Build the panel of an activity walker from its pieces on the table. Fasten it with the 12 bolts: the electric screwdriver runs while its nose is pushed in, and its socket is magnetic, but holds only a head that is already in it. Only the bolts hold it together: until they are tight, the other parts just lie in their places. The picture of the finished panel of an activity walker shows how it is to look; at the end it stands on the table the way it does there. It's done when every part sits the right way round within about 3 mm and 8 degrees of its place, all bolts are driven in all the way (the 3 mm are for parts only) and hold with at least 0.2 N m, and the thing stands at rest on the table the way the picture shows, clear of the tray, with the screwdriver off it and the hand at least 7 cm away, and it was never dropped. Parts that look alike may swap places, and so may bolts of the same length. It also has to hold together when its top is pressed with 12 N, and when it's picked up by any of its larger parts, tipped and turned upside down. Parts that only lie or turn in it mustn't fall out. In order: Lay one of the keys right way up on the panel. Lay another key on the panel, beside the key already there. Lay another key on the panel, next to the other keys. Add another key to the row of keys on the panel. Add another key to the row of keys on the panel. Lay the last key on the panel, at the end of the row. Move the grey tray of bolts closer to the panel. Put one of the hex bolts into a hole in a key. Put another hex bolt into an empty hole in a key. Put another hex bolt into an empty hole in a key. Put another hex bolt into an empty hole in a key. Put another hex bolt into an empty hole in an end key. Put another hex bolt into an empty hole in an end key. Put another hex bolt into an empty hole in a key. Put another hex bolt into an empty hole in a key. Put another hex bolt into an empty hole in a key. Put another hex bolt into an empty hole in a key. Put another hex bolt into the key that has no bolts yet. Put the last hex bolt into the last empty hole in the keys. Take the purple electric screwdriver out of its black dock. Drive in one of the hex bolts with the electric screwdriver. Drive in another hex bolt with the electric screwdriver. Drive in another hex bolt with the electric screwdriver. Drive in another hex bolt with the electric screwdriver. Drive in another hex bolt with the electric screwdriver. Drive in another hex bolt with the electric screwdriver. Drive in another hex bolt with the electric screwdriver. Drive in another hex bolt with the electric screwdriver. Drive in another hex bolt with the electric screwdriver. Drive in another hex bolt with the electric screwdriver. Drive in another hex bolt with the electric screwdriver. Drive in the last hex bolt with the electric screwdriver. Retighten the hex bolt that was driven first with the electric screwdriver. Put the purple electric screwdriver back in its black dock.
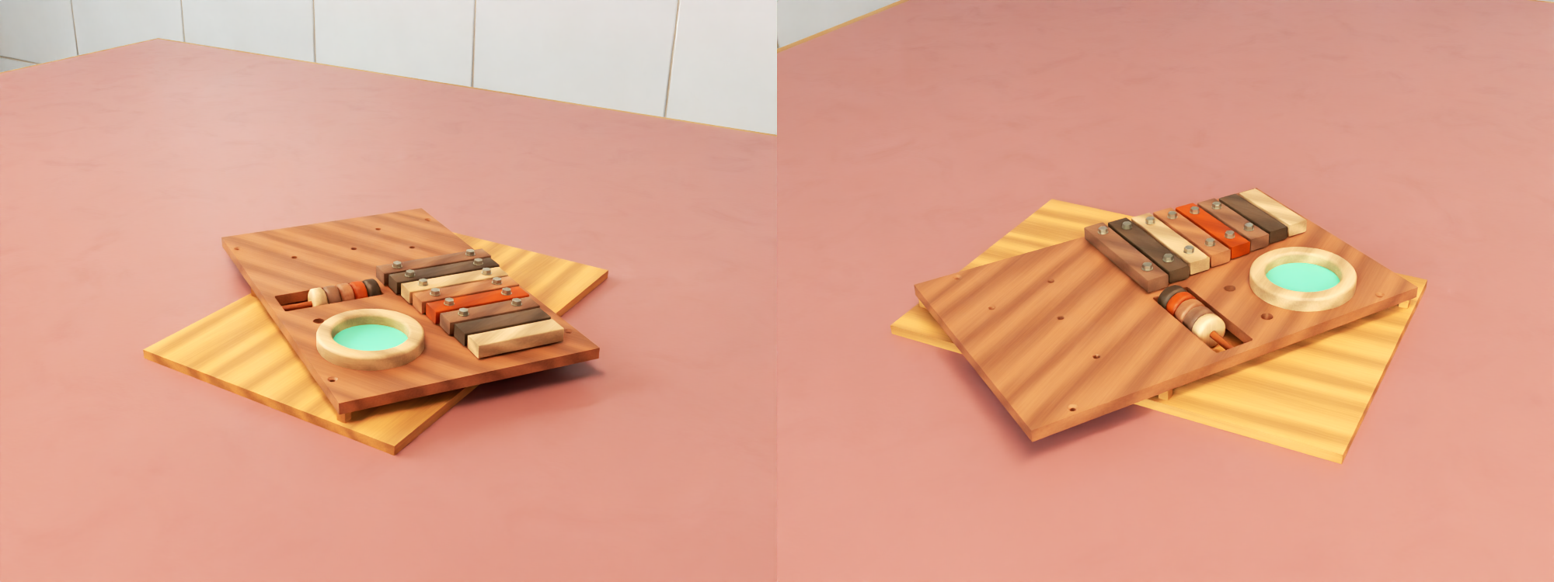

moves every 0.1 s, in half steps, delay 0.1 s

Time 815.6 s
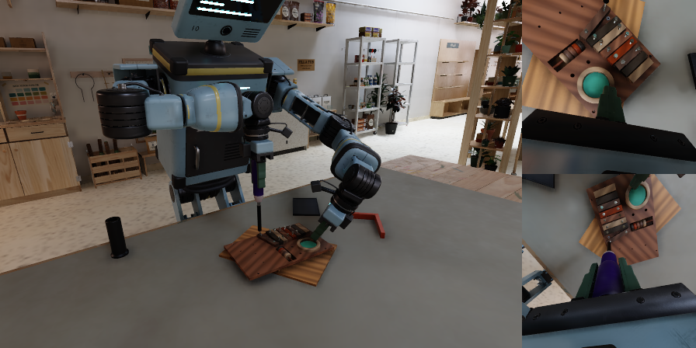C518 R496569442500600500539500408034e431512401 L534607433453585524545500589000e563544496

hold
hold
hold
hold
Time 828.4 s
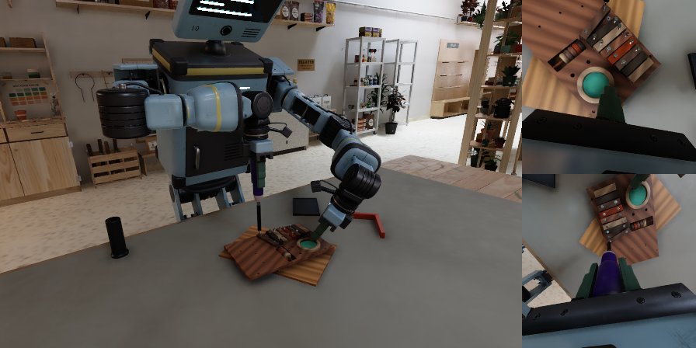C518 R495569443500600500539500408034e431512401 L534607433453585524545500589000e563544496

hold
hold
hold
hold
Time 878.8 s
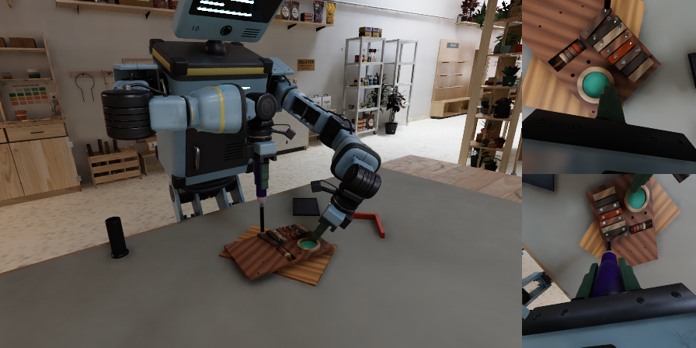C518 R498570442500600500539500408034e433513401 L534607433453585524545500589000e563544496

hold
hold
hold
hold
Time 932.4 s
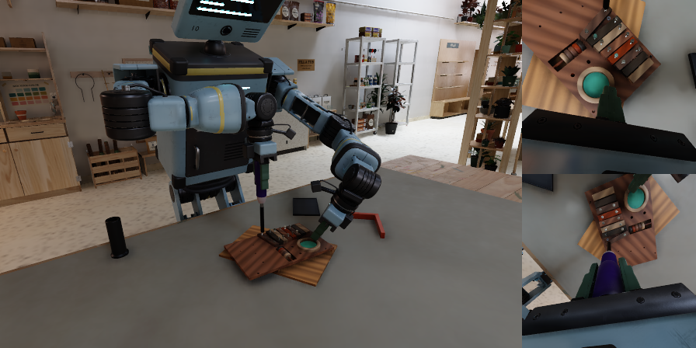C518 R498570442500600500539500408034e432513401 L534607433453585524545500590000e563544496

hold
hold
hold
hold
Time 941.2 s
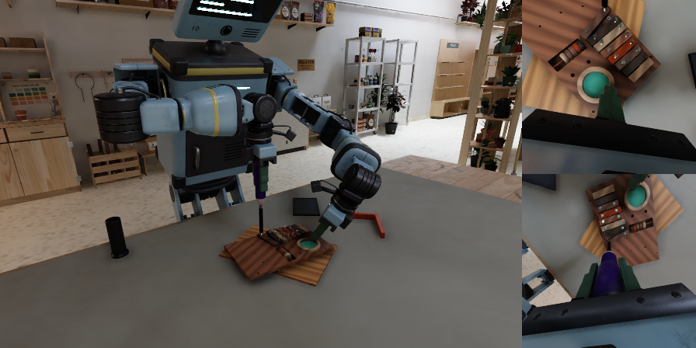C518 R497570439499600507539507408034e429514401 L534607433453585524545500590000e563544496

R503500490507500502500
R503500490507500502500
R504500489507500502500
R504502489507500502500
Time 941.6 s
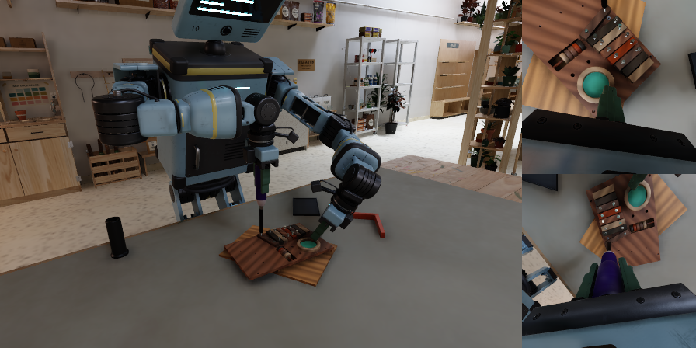C518 R498570437497599513539513409034e428516400 L534607433453585524545500590000e563544496

R504502489507500502500
R504500489507500502500
R503500490507500502500
R503500490506500501500
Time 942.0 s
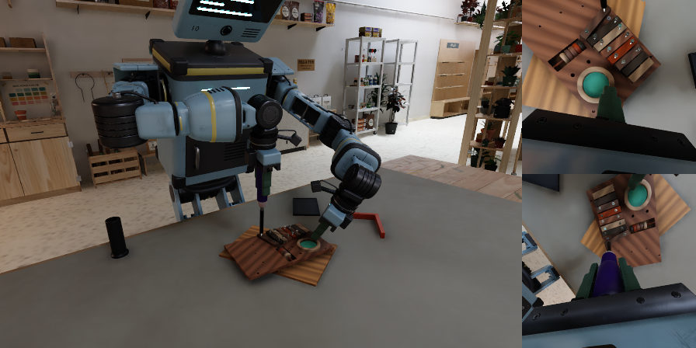C518 R499571435495598517539518410034e428516400 L534607433453585524545500590000e563544496

R502500493503500500500
R502500499
hold
hold
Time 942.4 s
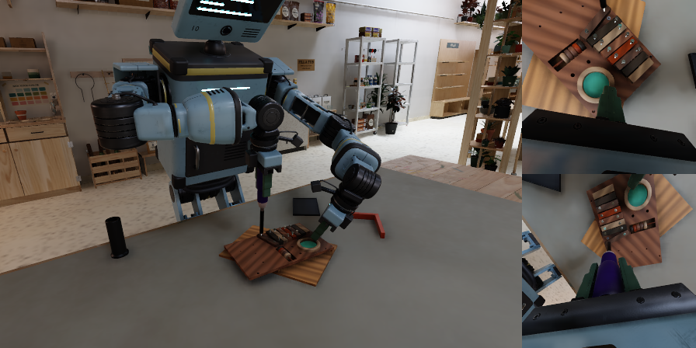C518 R499571434495598520538520410034e428517400 L534607433453585524545500590000e563544496

R503500500502500499500
hold
R501498502
hold
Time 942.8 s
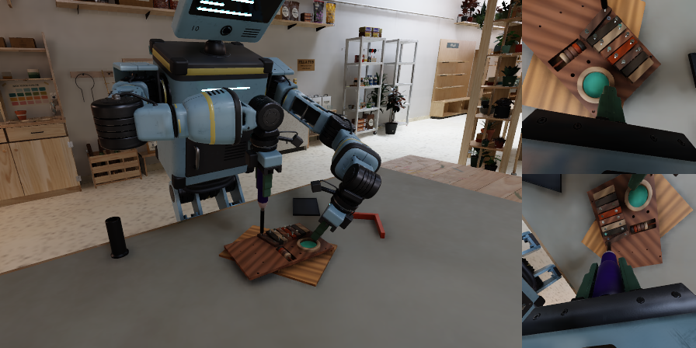C518 R499571434495598520539521410034e428517400 L534607433453585524545500590000e563544496

R503498500500500497500
R503500500
hold
R503500500503500498500
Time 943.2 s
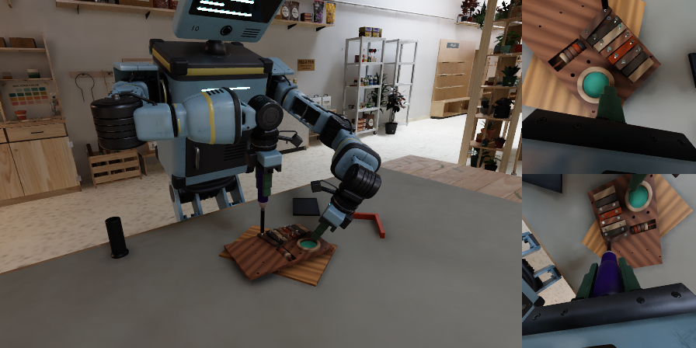C518 R499571434496598520539520410034e428517400 L534607433453585524545500590000e563544496

hold
R503498500
hold
hold
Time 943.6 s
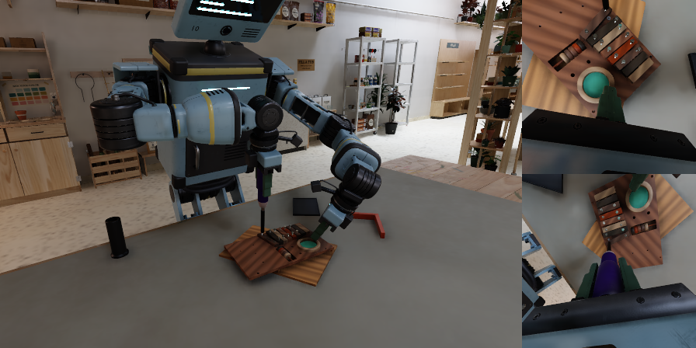C518 R499571435496598521539521410034e428517400 L534607433453585524545500589000e563544496

hold
hold
hold
hold
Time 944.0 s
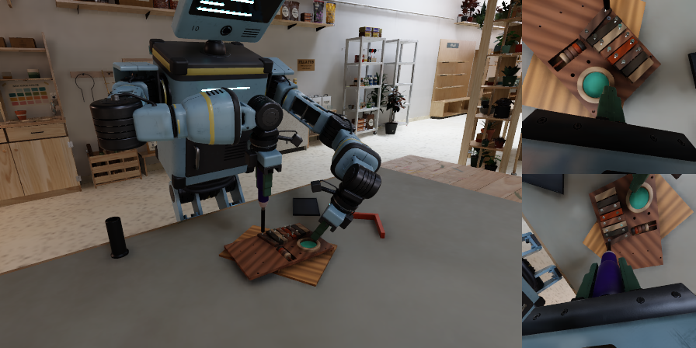C518 R499571435497598521539521410034e427517400 L534607433453585524545500589000e563544496

hold
hold
hold
hold
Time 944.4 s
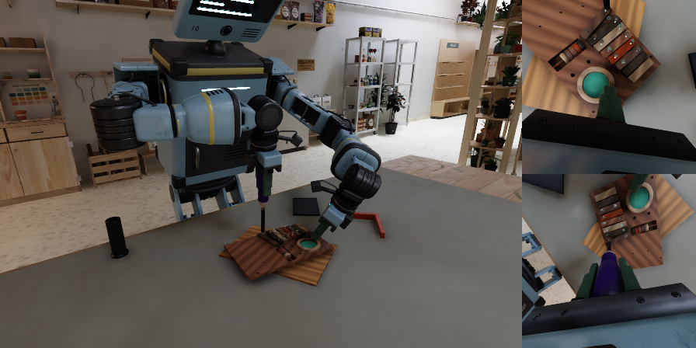C518 R499571435497598521539521410034e427517400 L534607433453585524545500589000e563544496

hold
hold
hold
hold
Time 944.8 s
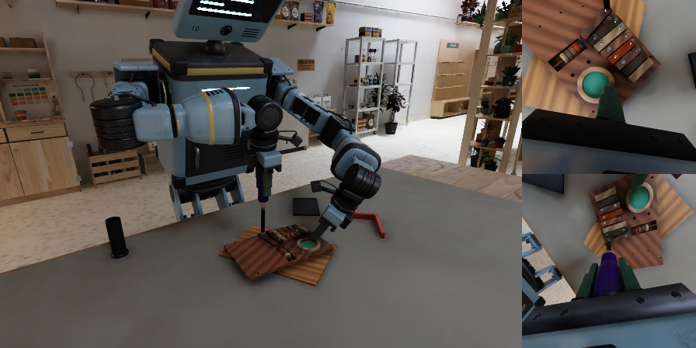C518 R499571435497598521539521410034e427517400 L534607433453585524545500589000e563544496

hold
R502500499499502498500
hold
hold
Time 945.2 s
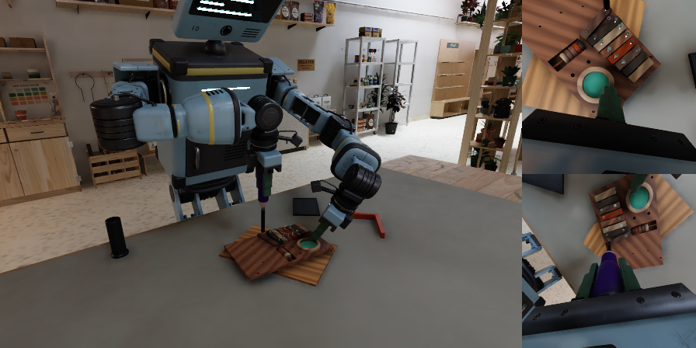C518 R499571435497598521538520410034e427517400 L534607433453585524545500589000e563544496

hold
hold
hold
hold
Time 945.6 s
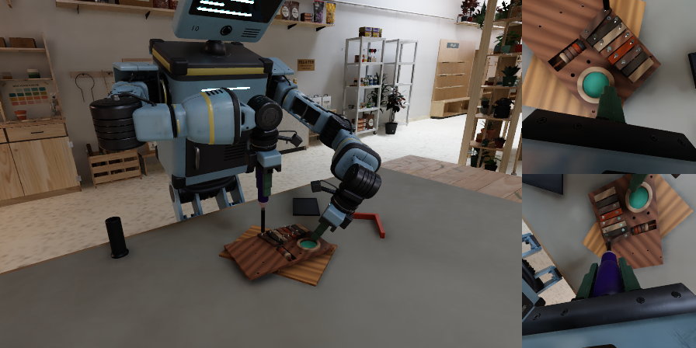C518 R499571435497598521538520410034e427517400 L534607433453585524545500589000e563544496

hold
hold
hold
hold
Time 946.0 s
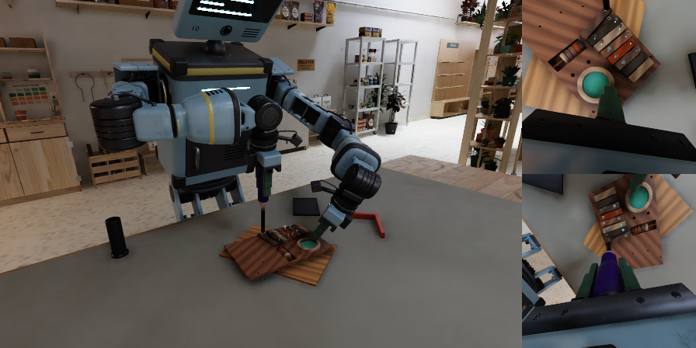C518 R499571435497598521538520410034e427517400 L534607433453585524545500589000e563544496

hold
hold
hold
hold
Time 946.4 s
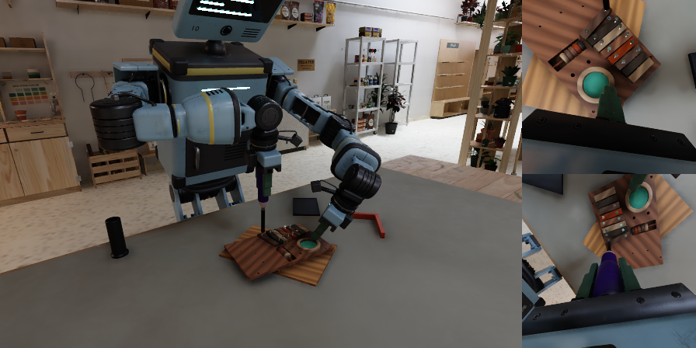C518 R499571435497598521538520410034e427517400 L534607433453585524545500589000e563544496

hold
hold
hold
hold
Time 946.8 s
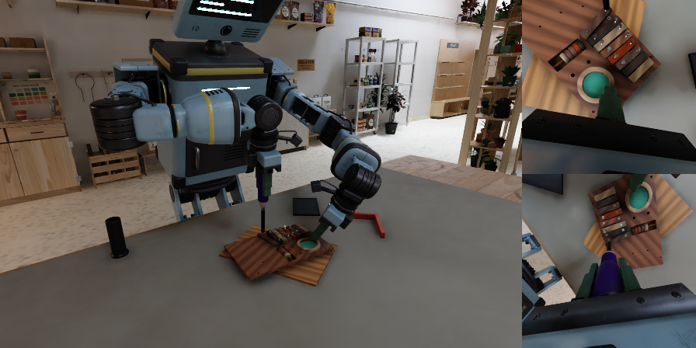C518 R499571435497598521538520410034e427517400 L534607433453585524545500589000e563544496

hold
hold
hold
hold
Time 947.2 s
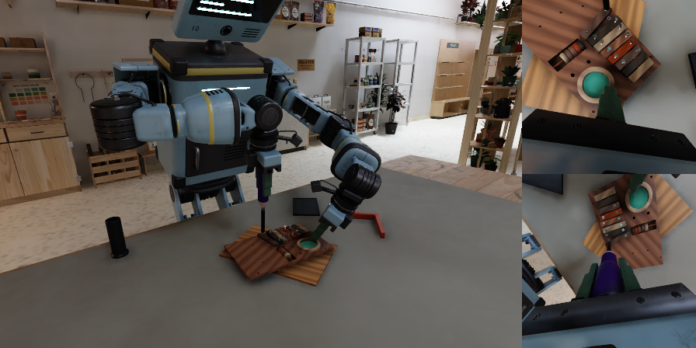C518 R499571435497598521538520410034e427517400 L534607433453585524545500589000e563544496

hold
hold
hold
hold
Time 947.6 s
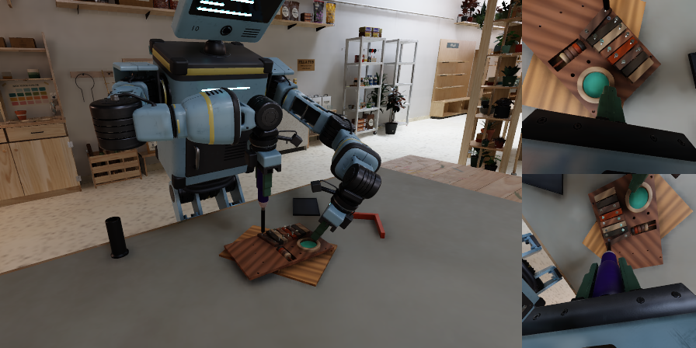C518 R499571435497598521538520410034e427517400 L534607433453585524545500589000e563544496

hold
hold
hold
hold
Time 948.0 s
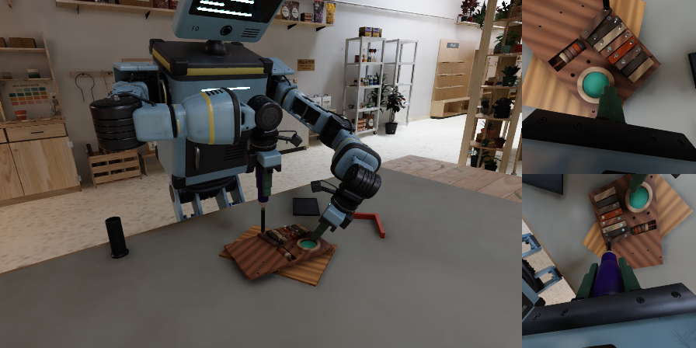C518 R499571435497598521538520410034e427517400 L534607433453585524545500589000e563544496

hold
hold
hold
hold
